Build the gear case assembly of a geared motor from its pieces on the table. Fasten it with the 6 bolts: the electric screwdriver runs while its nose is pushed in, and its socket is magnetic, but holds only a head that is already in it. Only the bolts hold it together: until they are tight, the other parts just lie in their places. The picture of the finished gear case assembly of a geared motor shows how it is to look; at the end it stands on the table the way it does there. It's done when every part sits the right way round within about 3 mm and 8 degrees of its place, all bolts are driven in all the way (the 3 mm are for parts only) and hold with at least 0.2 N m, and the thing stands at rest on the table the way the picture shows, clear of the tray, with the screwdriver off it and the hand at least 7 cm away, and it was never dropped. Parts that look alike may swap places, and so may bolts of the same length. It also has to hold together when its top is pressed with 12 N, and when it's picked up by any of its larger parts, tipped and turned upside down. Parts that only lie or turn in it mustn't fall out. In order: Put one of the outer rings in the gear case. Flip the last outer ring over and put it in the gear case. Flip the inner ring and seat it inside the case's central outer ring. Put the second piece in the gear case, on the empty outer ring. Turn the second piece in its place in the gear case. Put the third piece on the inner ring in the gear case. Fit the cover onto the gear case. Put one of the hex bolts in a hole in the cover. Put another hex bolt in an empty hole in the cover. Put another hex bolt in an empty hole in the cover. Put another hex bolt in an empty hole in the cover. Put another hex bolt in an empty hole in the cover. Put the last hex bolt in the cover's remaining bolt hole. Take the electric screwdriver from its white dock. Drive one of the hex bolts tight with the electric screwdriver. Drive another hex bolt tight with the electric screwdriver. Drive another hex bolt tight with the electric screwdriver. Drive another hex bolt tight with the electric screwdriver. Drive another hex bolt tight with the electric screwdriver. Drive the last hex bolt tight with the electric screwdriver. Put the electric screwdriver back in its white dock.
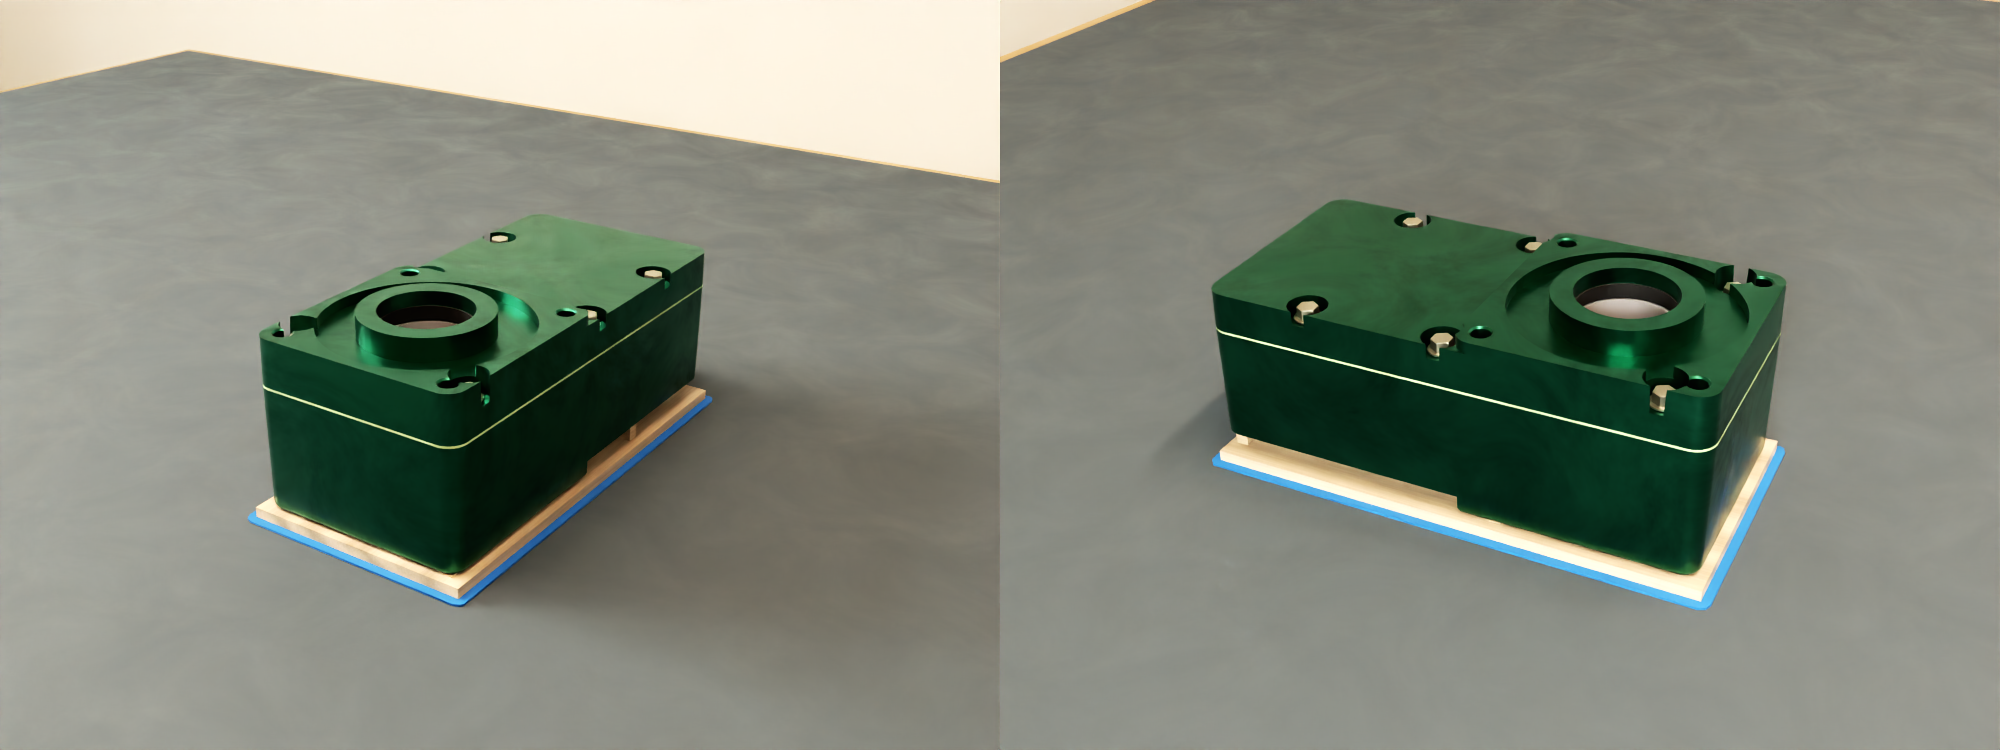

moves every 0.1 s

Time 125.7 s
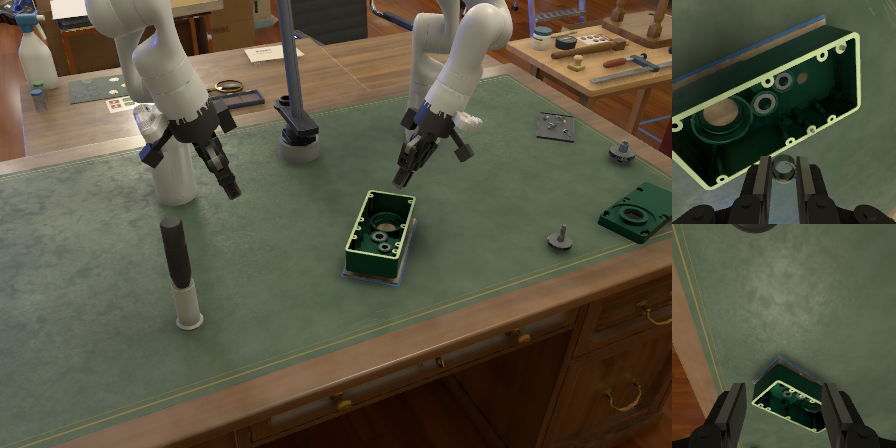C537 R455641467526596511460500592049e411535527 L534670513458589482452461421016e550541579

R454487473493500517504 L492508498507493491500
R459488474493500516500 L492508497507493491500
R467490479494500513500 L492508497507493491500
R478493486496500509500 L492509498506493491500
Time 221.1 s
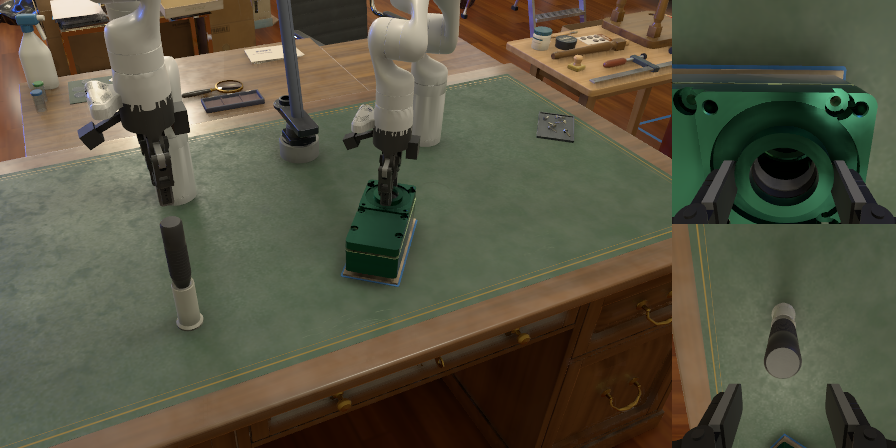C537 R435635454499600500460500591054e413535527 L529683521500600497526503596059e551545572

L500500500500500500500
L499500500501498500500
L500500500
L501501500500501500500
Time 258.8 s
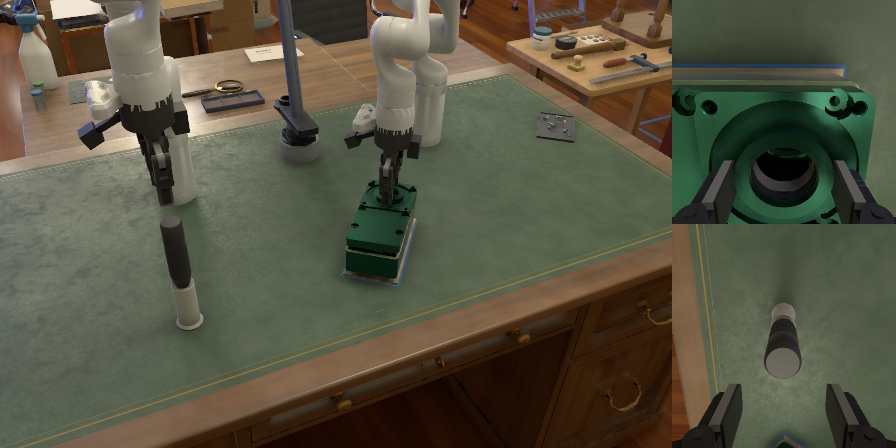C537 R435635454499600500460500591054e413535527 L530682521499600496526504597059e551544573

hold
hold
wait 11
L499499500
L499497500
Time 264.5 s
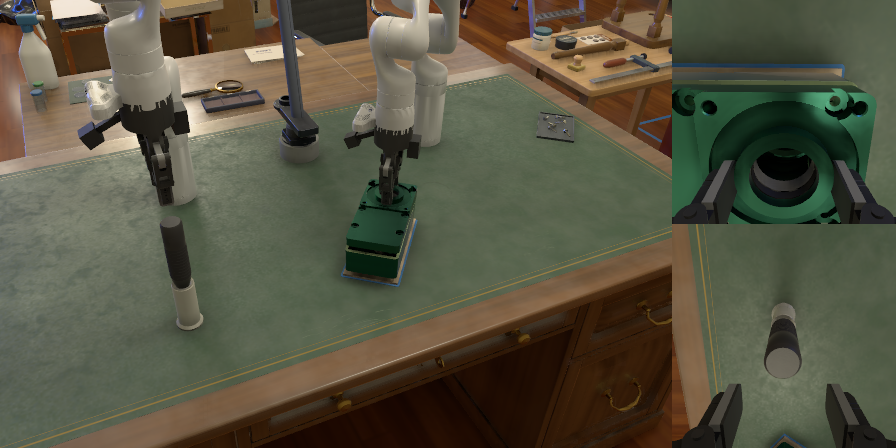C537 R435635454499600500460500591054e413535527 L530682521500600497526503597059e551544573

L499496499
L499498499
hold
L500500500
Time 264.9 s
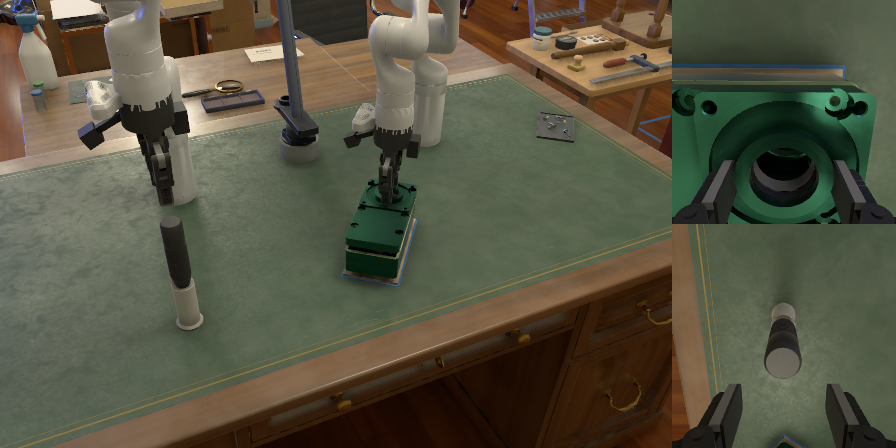C537 R435635454499600500460500591054e413535527 L529682521500600497526503597059e551544573

hold
L500500500
hold
L500500500
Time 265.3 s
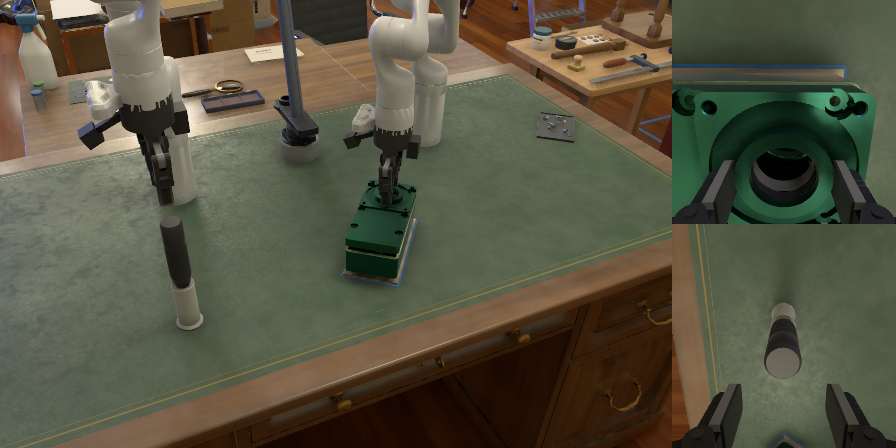C537 R435635454499600500460500591054e413535527 L529682521500600497526503597059e551544573

L500500500
hold
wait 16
L500499500
L500497501
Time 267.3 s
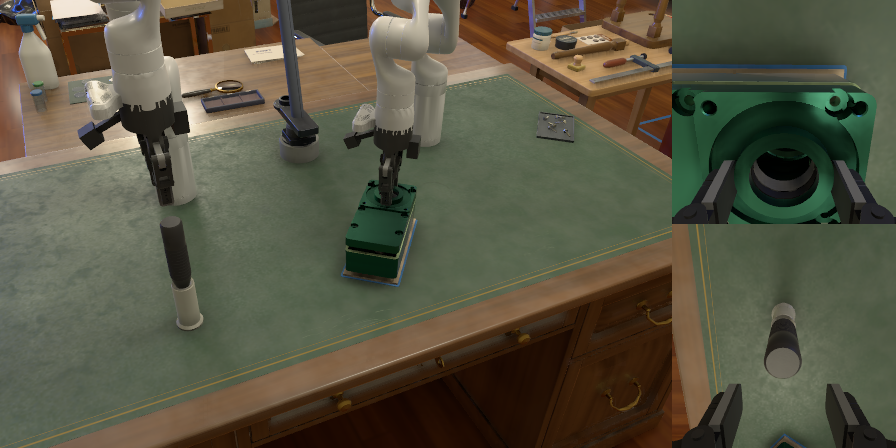C537 R435635454499600500460500591054e413535527 L529682521500600496526504597059e551544573

L500495501
L500493501499500500500
L499493500
L500495500
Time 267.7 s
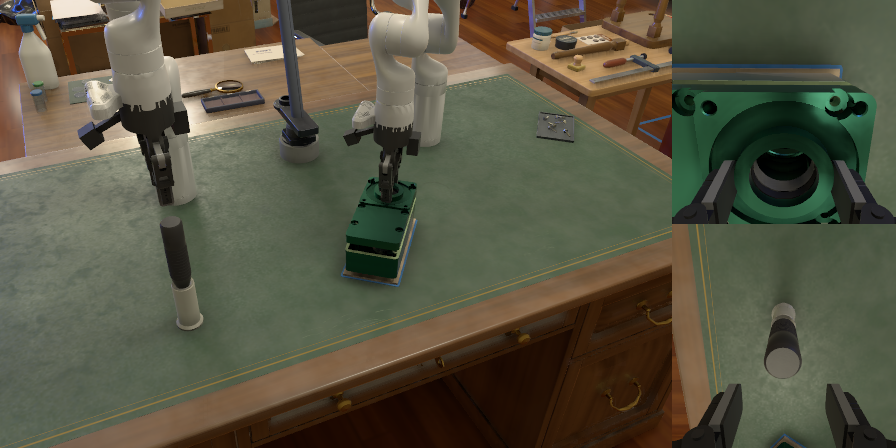C537 R435635454499600500460500591054e413535527 L529681522500600497526503597059e551544574

hold
L500499499
L500500500
L500501500
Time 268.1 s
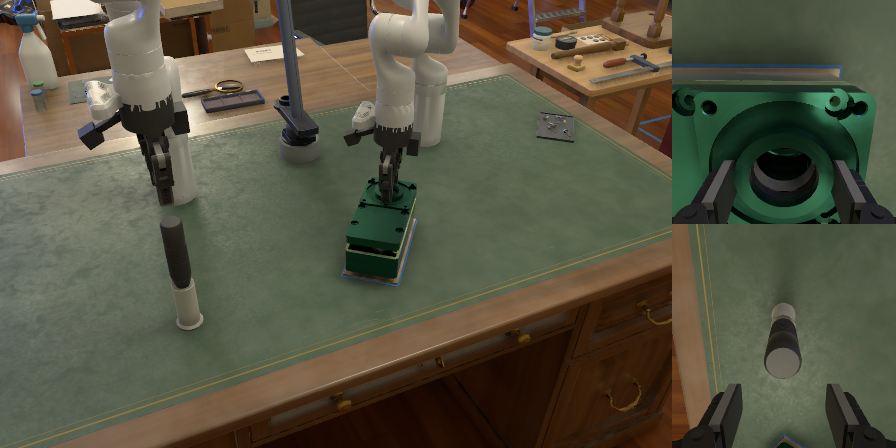C537 R435635454499600500460500591054e413535527 L530681522500600497526503597059e551544574

L500500500
L500500500
L500499499
L500499499
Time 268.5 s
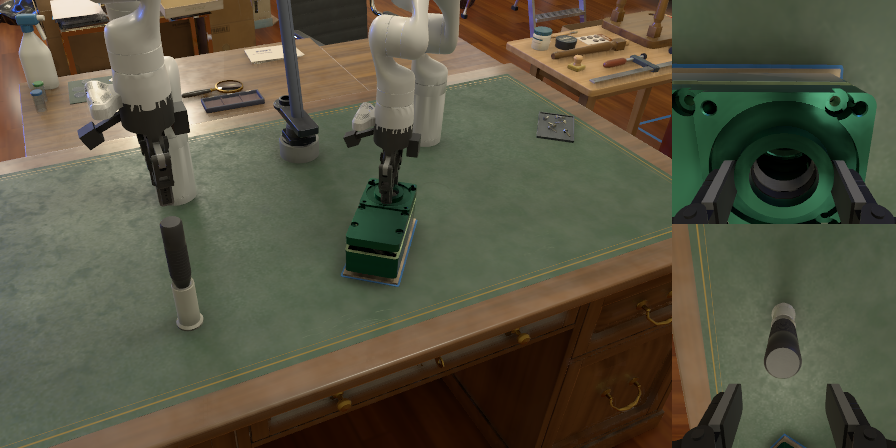C537 R435635454499600500460500591054e413535527 L529682521500600497526503597059e551544573

L499499498
hold
L499499499
L500499500
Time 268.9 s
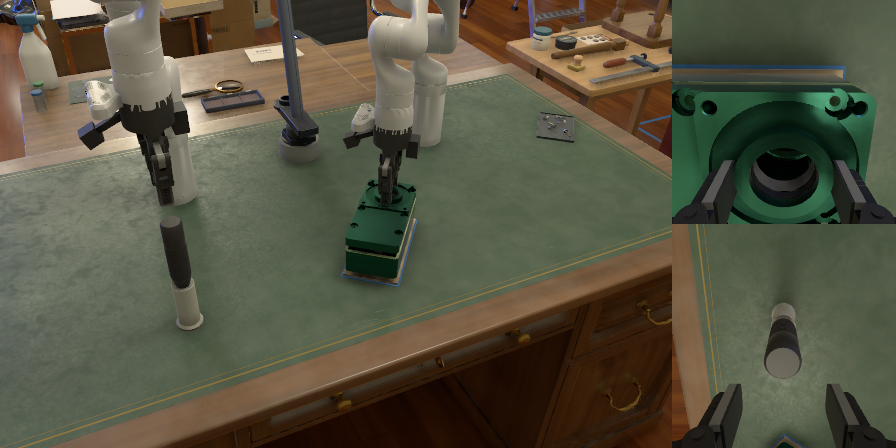C537 R435635454499600500460500591054e413535527 L529682521500600497526503597059e551544573

L500500500
hold
L500499499
L500499499500500500500
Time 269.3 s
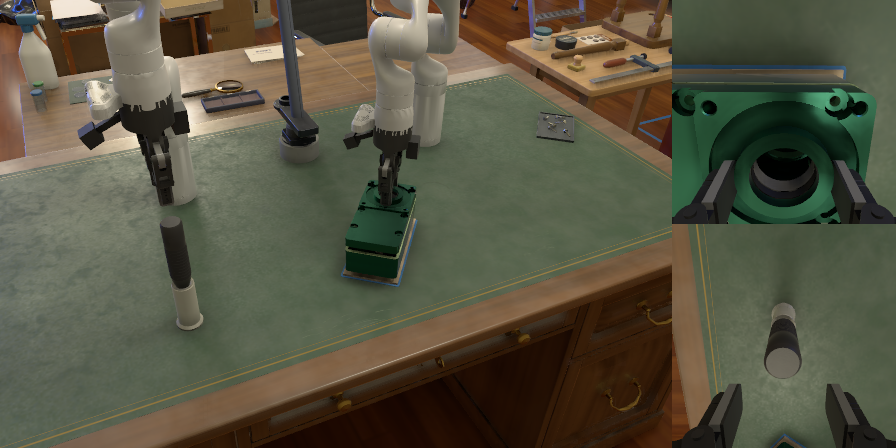C537 R435635454499600500460500591054e413535527 L529683521500600497526503597059e551544573

hold
hold
hold
hold
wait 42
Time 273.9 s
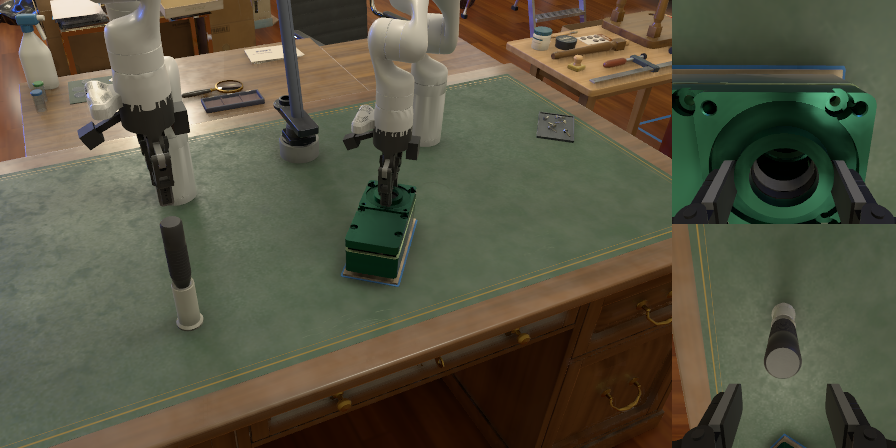C537 R435635454499600500460500591054e413535527 L529683521500600498526502597059e551545572

hold
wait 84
L500496500500499500500
L500496500501499500500
hold
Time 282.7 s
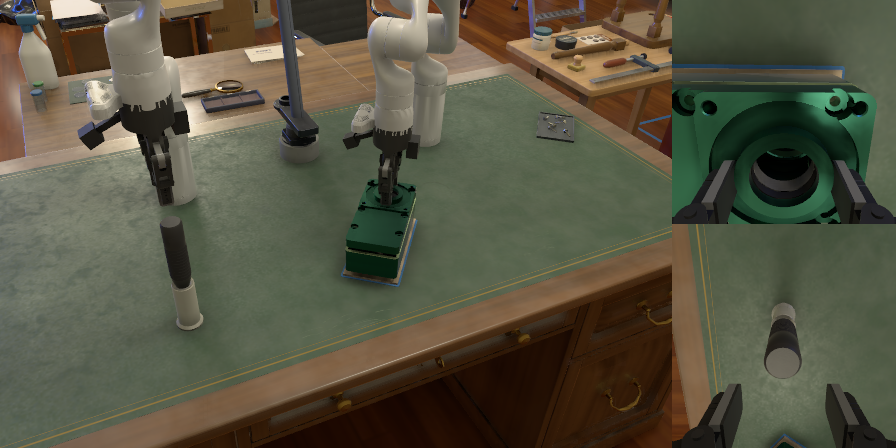C537 R435635454499600500460500591054e413535527 L529682521500600499525501597059e551545572

hold
hold
L500500501
hold
L500501501
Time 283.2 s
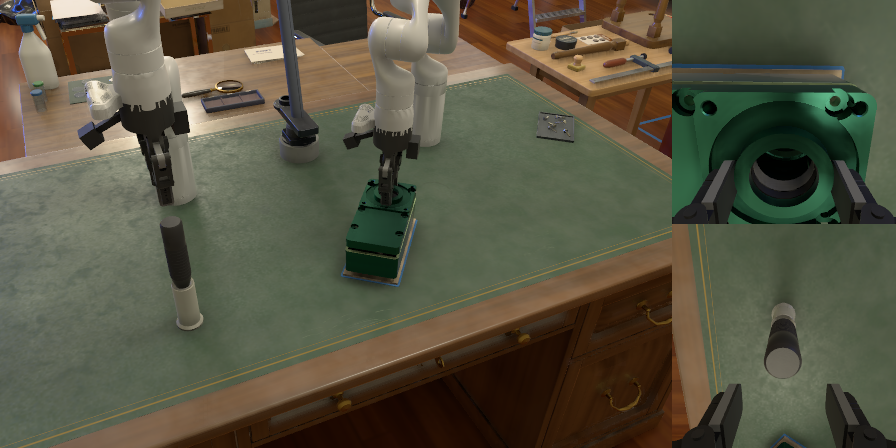C537 R435635454499600500460500591054e413535527 L529682521500600499525501597059e551545572

L500501500501500500500
hold
L500502500
hold
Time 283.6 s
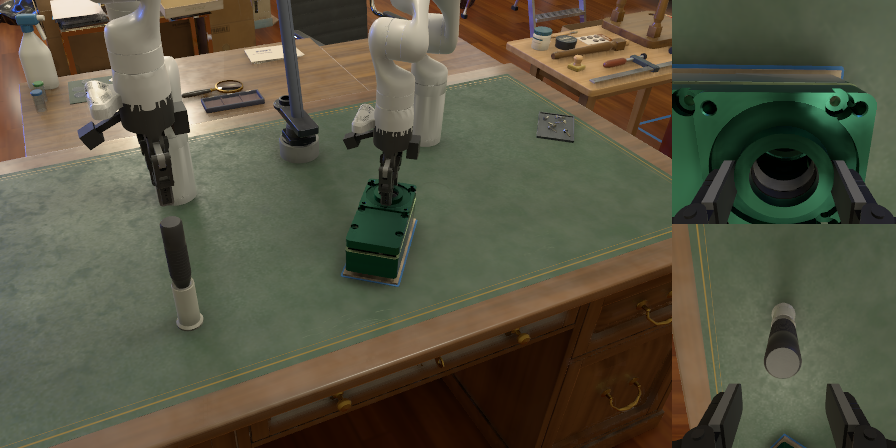C537 R435635454499600500460500591054e413535527 L529682521500600499525501597059e551545571

hold
hold
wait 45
L500501500
L500500500500501499500
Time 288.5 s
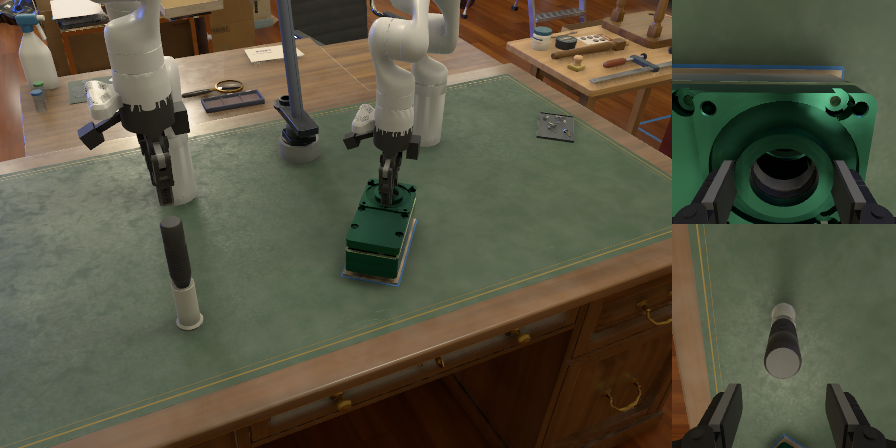C537 R435635454499600500460500591054e413535527 L529682521500600499525501597059e551545571

L500499500
L500497501499500499500
L500496501499500499500
L500495500499500499500
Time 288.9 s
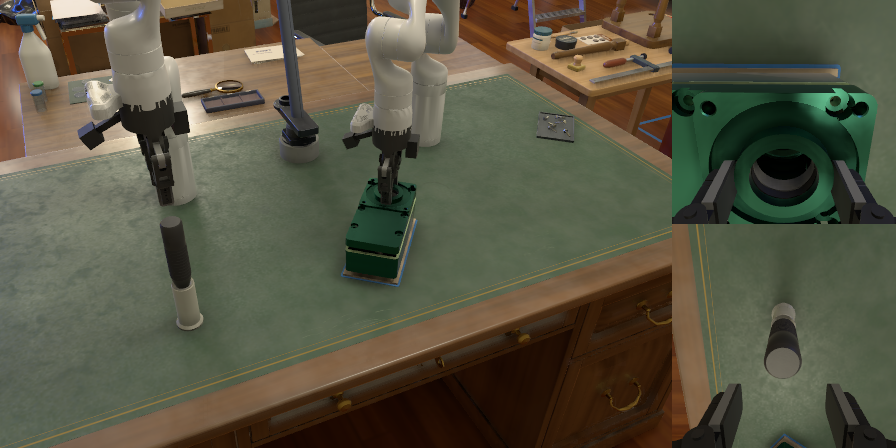C537 R435635454499600500460500591054e413535527 L529682522502600499526500597059e550545572

L500495499
hold
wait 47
L499499500
hold
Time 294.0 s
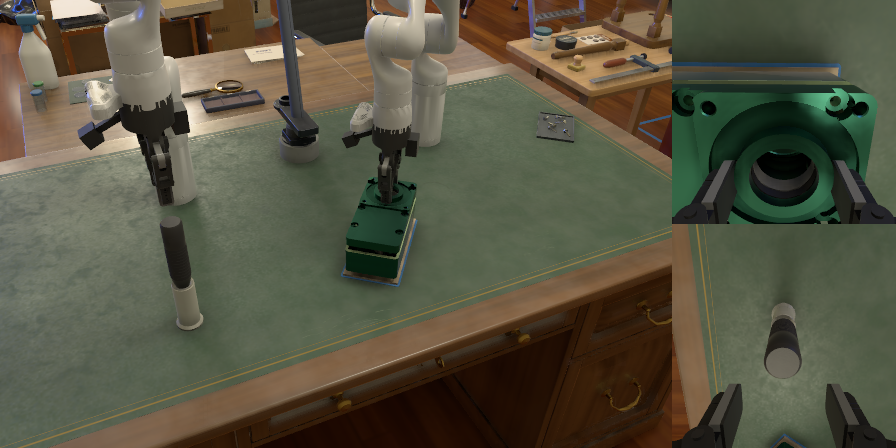C537 R435635454499600500460500591054e413535527 L529681521502600499525500597059e550545572

L499500500
hold
L500500500
L500500499
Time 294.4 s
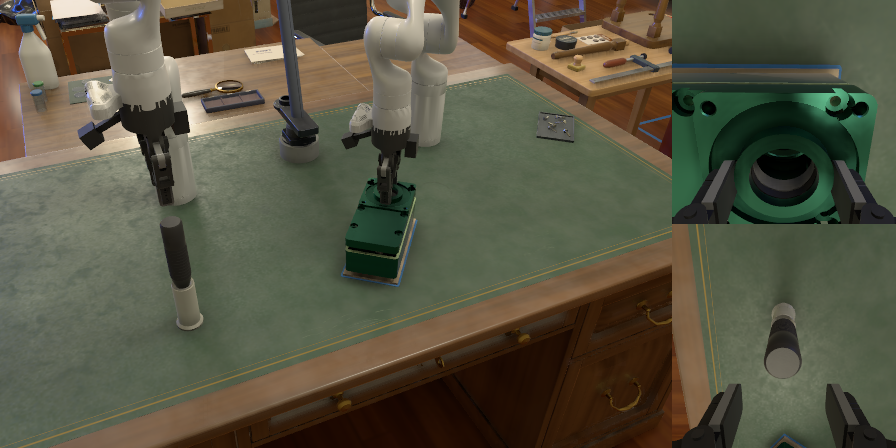C537 R435635454499600500460500591054e413535527 L529682521502600499525500597059e550545572

L501501500
hold
hold
L500499499
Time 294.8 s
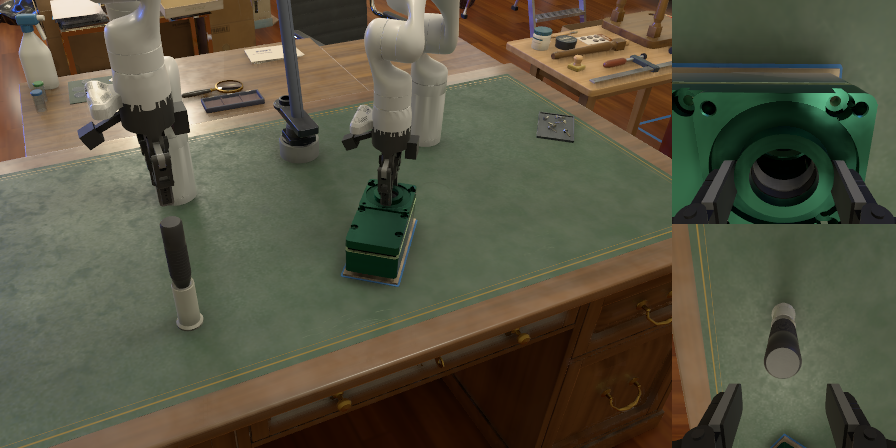C537 R435635454499600500460500591054e413535527 L529683521502600499525500597059e550545571

hold
L500499499
L500499500500500500500
hold
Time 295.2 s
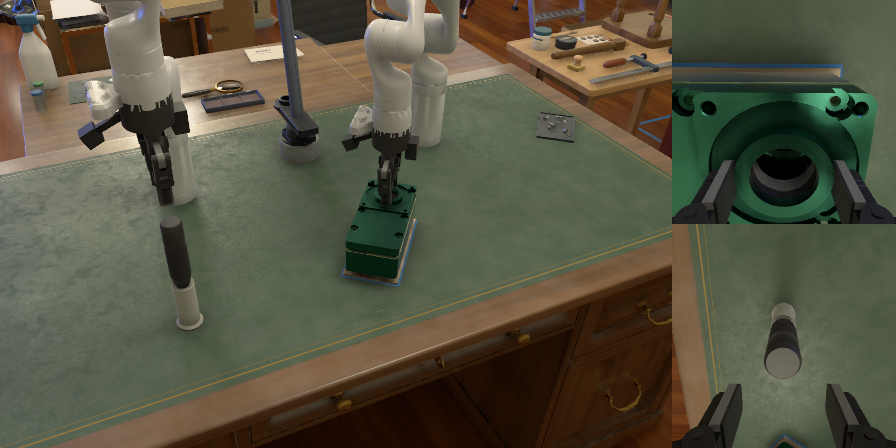C537 R435635454499600500460500591054e413535527 L529683521502600499525500597059e550545571

L500500500
hold
hold
hold
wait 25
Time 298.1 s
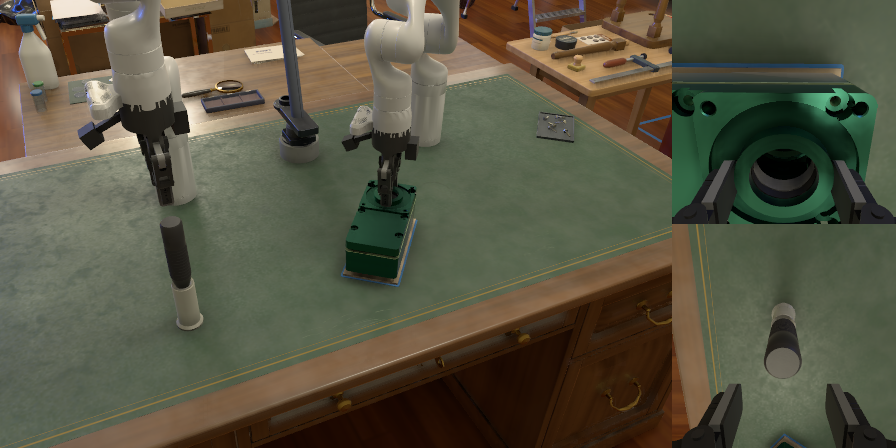C537 R435635454499600500460500591054e413535527 L529683521502600499525501597059e549545571

hold
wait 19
L499500500501499500500
L499500500501498500500
L499500501501499500500
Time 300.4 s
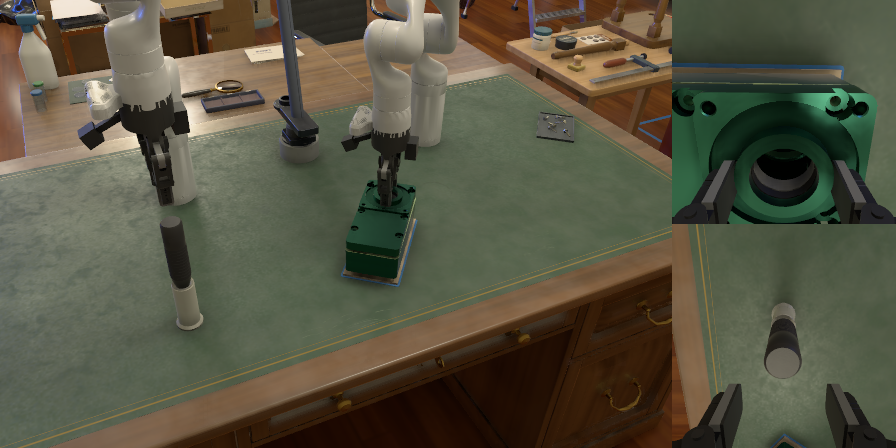C537 R435635454499600500460500591054e413535527 L529683521502600499524500597059e549546571

L501501500501502500500
hold
L500501500501500500500
hold
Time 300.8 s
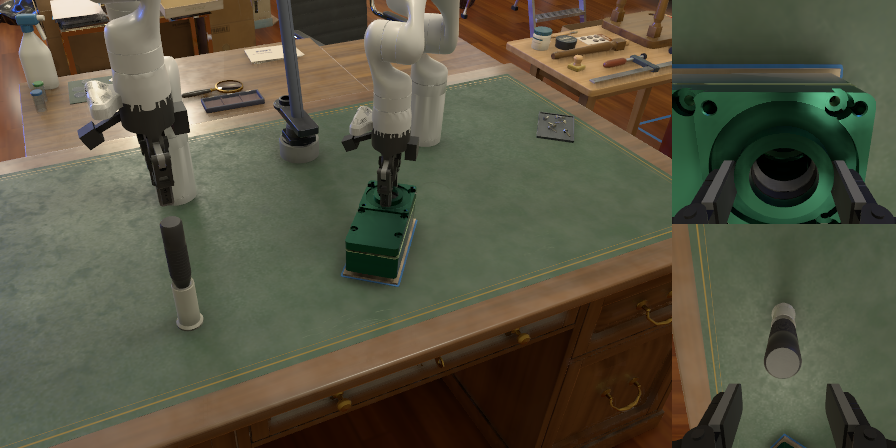C537 R435635454499600500460500591054e413535527 L529683521502600500526500597059e550546571

L501501500
L501501499501501500500
hold
hold
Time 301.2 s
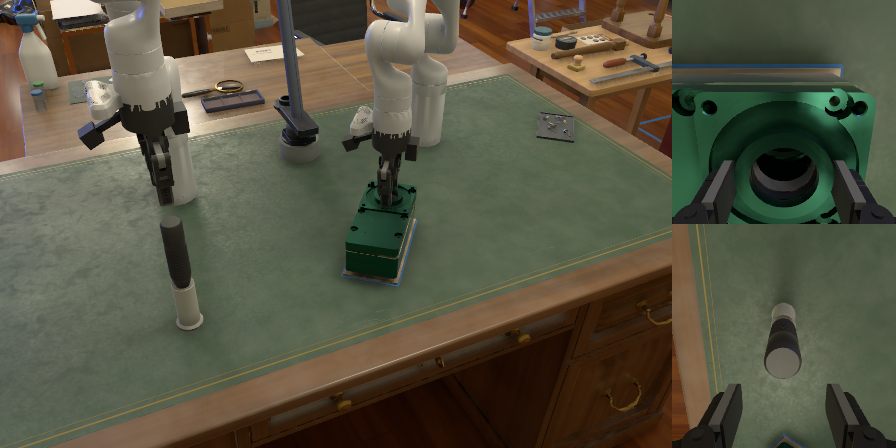C537 R435635454499600500460500591054e413535527 L529683521502600500526500597059e550546571

L499502500500498499500
L499503500
L500503500
L501503500501500500500
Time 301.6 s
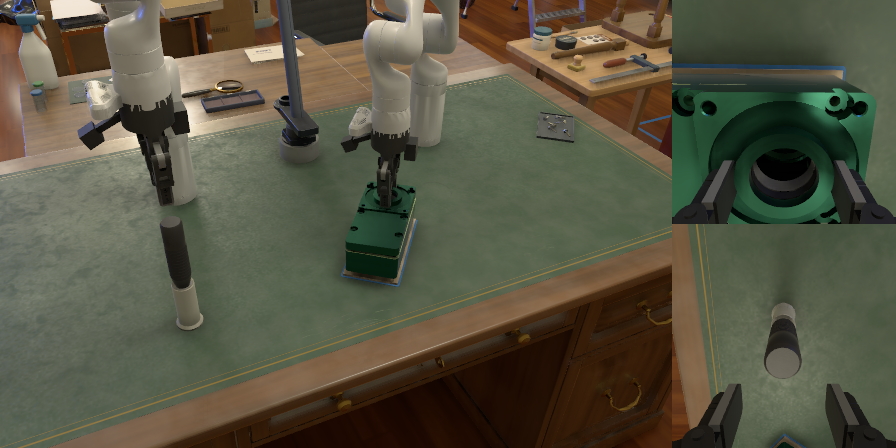C537 R435635454499600500460500591054e413535527 L529684521502600498525501597059e549546571

L501504500
L501504500501501500500
hold
hold
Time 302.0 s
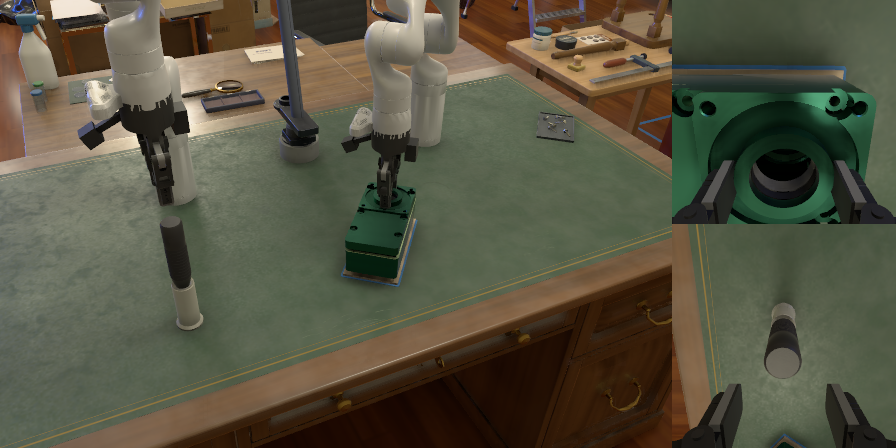C537 R435635454499600500460500591054e413535527 L529684521502600498525501597059e550546571

hold
hold
hold
hold
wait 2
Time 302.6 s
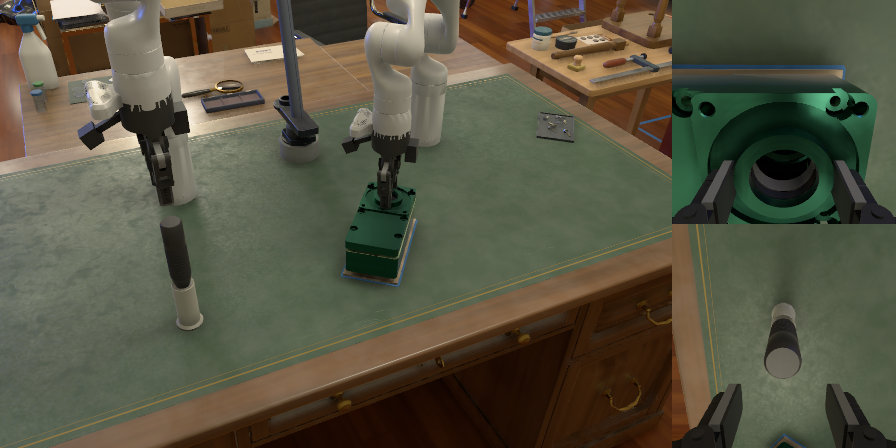C537 R435635454499600500460500591054e413535527 L529684521502600499526501597059e549546570

hold
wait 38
L500500500501499500500
L500499500
L500497501502498500500
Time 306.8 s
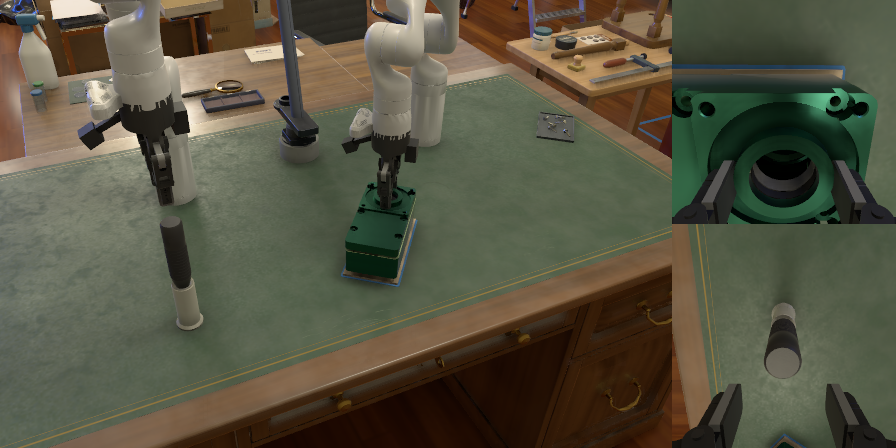C537 R435635454499600500460500591054e413535527 L529684521502600499525500597059e549546570

L500496501
L501497500501501500500
L501498500500502501500
L500498500500500501500
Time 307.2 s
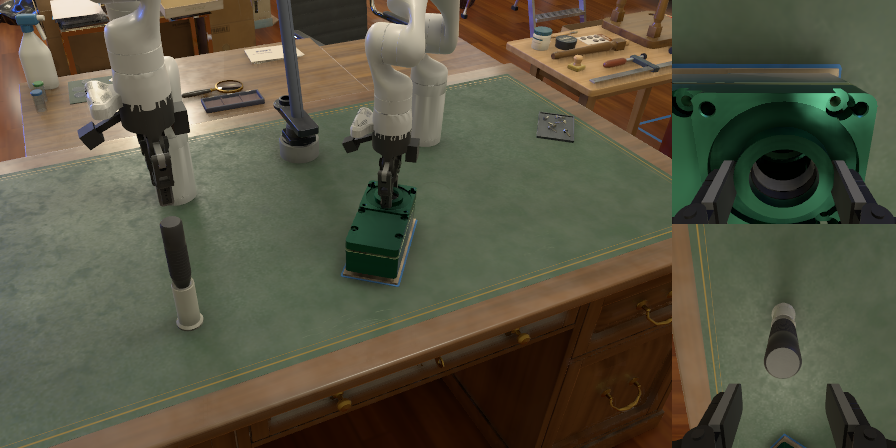C537 R435635454499600500460500591054e413535527 L530684521502600501526498597059e550546570

L498498501500498500500
L499498500500499500500
L501499500500501500500
L501499500
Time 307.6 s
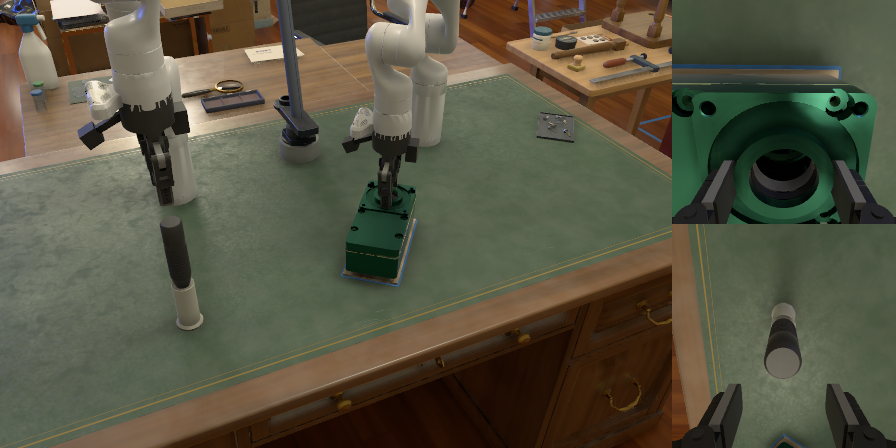C537 R435635454499600500460500591054e413535527 L529684521502600502525498597059e550546569

L499500500499499500500
L499501500
L500501500500500500500
hold
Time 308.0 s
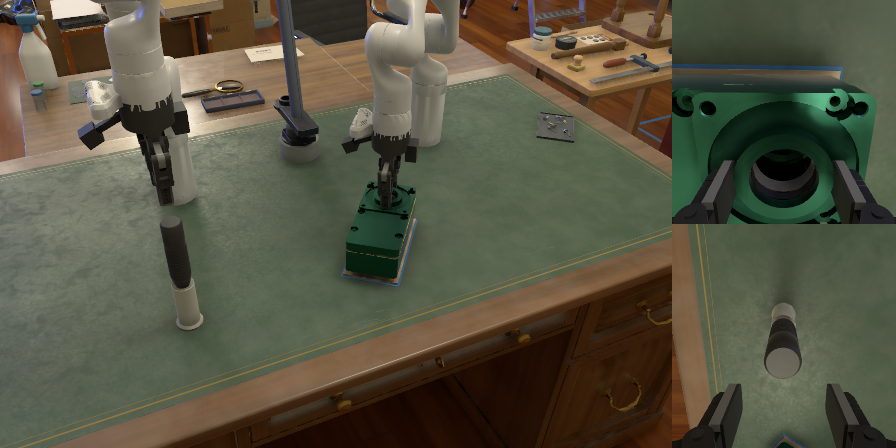C537 R435635454499600500460500591054e413535527 L529684521502600501525499597059e550546570

hold
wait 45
L500500500
L500501500
L500502500
